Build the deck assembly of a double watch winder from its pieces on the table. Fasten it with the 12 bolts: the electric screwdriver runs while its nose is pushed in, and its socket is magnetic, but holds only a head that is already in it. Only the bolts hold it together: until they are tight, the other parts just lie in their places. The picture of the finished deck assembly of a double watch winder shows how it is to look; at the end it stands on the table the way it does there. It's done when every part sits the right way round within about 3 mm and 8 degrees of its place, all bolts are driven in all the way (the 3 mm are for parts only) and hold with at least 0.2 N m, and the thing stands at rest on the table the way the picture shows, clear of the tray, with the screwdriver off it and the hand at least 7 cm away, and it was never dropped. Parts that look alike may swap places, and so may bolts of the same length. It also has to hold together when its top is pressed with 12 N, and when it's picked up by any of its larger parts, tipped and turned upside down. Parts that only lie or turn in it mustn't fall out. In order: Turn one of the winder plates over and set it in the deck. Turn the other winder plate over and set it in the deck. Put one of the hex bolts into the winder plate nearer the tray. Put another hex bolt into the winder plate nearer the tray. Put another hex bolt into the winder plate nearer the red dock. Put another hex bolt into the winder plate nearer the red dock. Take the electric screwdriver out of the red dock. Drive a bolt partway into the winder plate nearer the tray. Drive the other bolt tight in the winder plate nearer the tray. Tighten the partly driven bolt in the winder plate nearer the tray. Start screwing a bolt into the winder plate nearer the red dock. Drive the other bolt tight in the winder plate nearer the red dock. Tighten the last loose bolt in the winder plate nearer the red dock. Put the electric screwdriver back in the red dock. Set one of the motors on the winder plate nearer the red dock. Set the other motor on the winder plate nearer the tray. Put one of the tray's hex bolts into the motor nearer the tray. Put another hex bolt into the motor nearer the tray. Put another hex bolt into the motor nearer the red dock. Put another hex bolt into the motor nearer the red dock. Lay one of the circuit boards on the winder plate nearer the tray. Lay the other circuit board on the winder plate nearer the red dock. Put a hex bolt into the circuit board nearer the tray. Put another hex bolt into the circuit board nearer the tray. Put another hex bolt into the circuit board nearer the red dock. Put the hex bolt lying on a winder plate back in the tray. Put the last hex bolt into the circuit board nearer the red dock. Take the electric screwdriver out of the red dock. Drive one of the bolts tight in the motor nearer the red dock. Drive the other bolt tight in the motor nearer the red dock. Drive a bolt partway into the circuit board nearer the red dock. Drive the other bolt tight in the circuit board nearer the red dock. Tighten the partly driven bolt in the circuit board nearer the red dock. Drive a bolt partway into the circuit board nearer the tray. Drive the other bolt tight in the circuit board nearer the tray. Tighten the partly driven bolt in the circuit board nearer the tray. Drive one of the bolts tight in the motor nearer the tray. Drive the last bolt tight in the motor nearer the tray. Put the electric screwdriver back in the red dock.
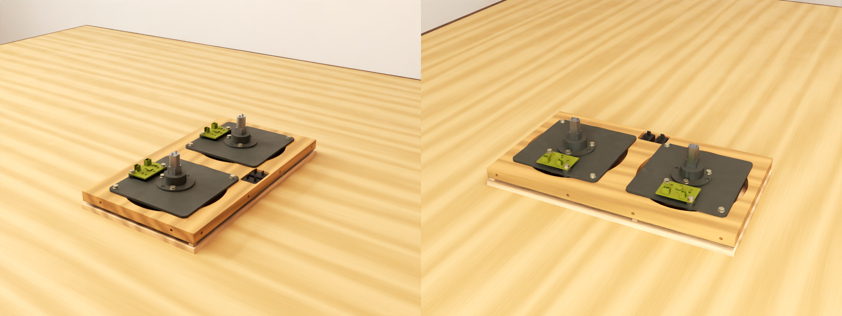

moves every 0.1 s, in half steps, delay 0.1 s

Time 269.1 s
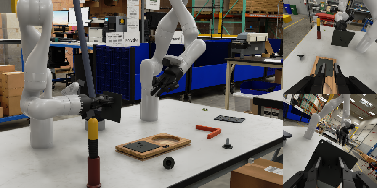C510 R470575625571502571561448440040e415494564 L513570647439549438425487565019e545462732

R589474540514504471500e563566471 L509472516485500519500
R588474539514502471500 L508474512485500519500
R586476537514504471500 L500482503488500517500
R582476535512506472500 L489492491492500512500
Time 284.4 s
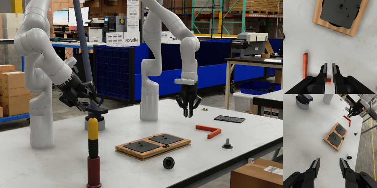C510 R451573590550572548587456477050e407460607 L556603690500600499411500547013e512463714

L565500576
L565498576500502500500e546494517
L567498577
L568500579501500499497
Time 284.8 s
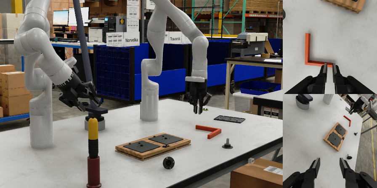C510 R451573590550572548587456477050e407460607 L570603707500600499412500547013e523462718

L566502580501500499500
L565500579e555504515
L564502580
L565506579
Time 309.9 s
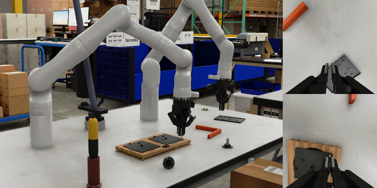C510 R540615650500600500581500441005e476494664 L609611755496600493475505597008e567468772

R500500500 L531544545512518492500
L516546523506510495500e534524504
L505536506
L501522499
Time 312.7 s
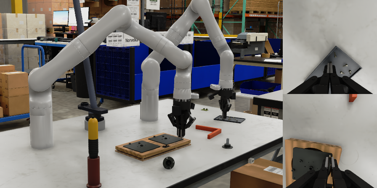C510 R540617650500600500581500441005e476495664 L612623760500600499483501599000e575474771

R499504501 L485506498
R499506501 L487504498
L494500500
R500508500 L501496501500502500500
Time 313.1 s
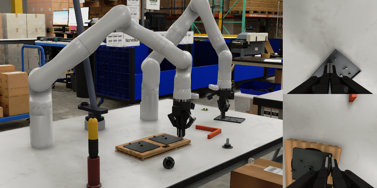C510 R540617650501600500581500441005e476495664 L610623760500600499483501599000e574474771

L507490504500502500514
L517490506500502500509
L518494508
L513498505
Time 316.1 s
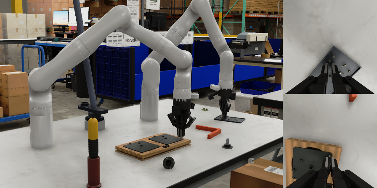C510 R540616649500600500581500441005e476495665 L612624761499600499487501599008e576475772

hold
R500504500 L500504500
R500502500
R500504500
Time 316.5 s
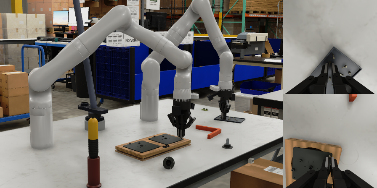C510 R540617649500600500581500441005e476495665 L612625761500600499487501599008e576475772

hold
hold
R500500500
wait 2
R500500500
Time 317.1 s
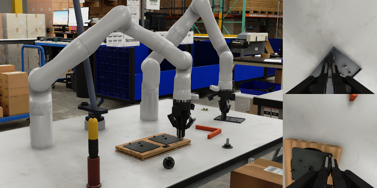C510 R540617650500600500581500441005e476495665 L612625761500600499487501599008e576475772

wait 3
R501500501 L500504500500500500495
R501502501
hold
R500504500 L500504500500500500494
R500504500 L500498500
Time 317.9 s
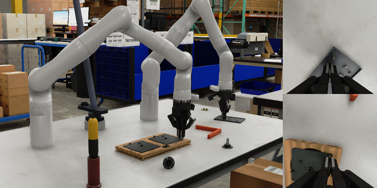C510 R540618650500600500581500441005e477495665 L612625761500600500487500599002e576475772

R499504499
R500504497 L503504500
hold
R500502500
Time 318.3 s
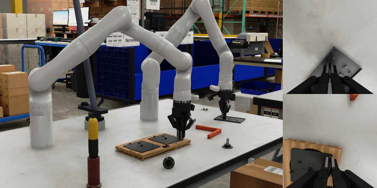C510 R540618650500600500581500441005e477496665 L612625761500600500487500599002e576475772

hold
R497502500
hold
R496504498
hold
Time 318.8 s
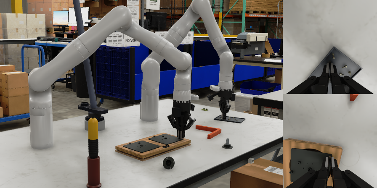C510 R540618650501600500581499441005e476495665 L612625761500600500487500599002e576475772

hold
R499502499499500501500
hold
hold
hold
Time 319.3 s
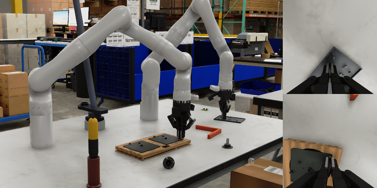C510 R540618650501600500581499441005e476495665 L612625761500600500487500599002e576475772

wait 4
R499502499500500500514
R499502499500500500505
hold
hold
R503498503
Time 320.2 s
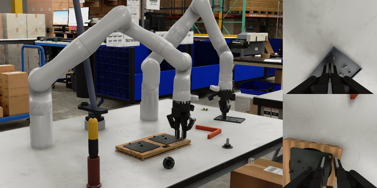C510 R540619649501600500581499441010e477495665 L612625761500600500487500599002e576475772

hold
hold
R500496500 L500500500
R500490500 L500494500
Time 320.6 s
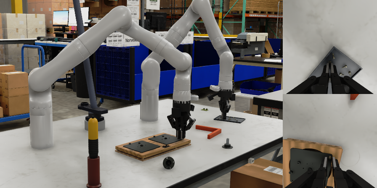C510 R540619650501600500581499441011e477495665 L612625761500600500487500599002e576475772

R501472501 L497476497
R500458503 L493460490499496501500
R504450513506498497500 L478454471494488505500
R506452521512498495500 L464456449488482508500
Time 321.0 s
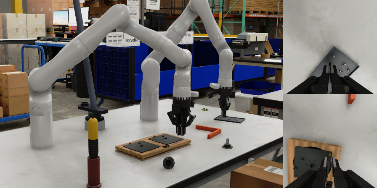C510 R540612650501600500581499441011e473491665 L611619760499600499485501599002e571471772

R513458529517498489500 L453458435485476511500
R516466535522496488500 L446462427484472512500
R517472536523496487500 L441468421484472515500
R517470539525496485500 L441470419482472516500
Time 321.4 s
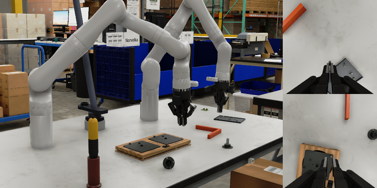C510 R543604657509599514582501443011e469485659 L600610746493599488466509594002e563466771

R517468539525498485500 L442470420484470518500
R516468540525498485500 L442470420484470518500
R517468539523496484500 L442470420484472518500
R517470536523496484500 L441472421485472519500
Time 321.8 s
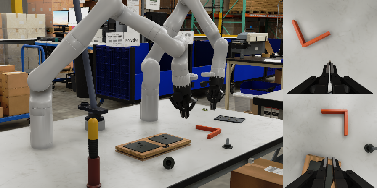C510 R547597666519593531584501446011e466481651 L588604728485596475445513583002e558463770

R518472537523496484500 L443474422485472519500
R516470537525498485500 L443476419487474521500e492496488
R514470539525498485500 L442476420486474524500
R514472539523498484500 L441476421486474524500
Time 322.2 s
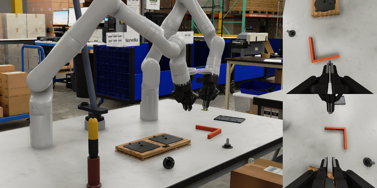C510 R551591674528584546585501448011e464479643 L575598711478590463428511569002e556462767

R514484539520498487500 L442480426488474522500
R516498535515498489500 L446484427489474524500
R514514530509498495500 L458488443491480519500
R513520526 L476494465494488511500
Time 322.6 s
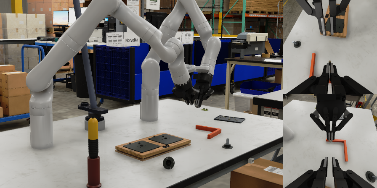C510 R554588682534575557586499449011e466481639 L563594696471583452416502554002e557462766

R509516516 L488498484
R505510509 L495500494497498503500
hold
hold
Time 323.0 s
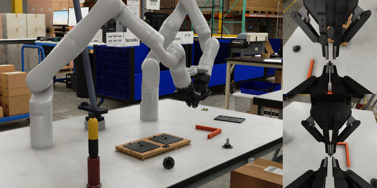C510 R556591685534574557586500449011e468482640 L561593692470581449414500550002e558463766

R500500500
hold
hold
hold
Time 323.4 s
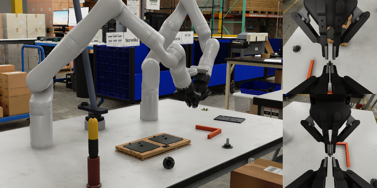C510 R556591685534574557586499449011e468482640 L561594693470580449414500550002e558463766

hold
hold
hold
hold
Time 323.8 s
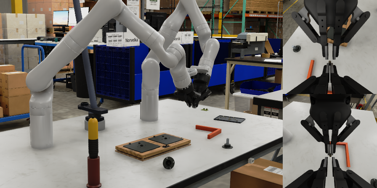C510 R556591685534574557586499449011e468482640 L561594693470580449414500550002e558463766

hold
hold
hold
R501500501
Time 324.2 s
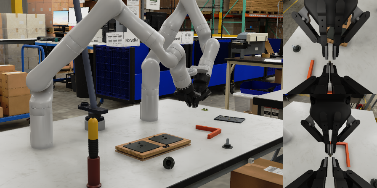C510 R556591685534574557586499449011e468482640 L561594693470580449414500550002e558463766

R503502503
R503504506
R504506507
R504504507
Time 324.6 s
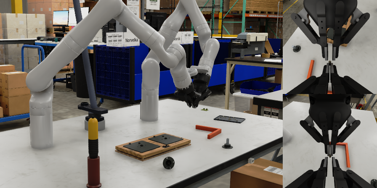C510 R556592685534574557586499449011e468483640 L561594692470580449414500550002e558463766

R501506504
R501504501
hold
R501500501
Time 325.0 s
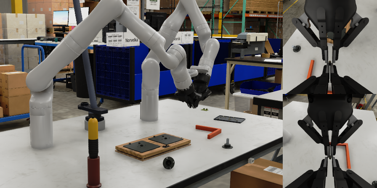C510 R557593686534574557586499449011e469484640 L561594692470580449414500550002e558463766

hold
hold
R500500500500500500489
hold
hold
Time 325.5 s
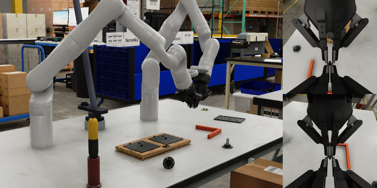C510 R557593686534574557586499449006e469484640 L561594693470580449414500550002e558463766

hold
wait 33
L500500500500500500514
L500500500500500500503
hold
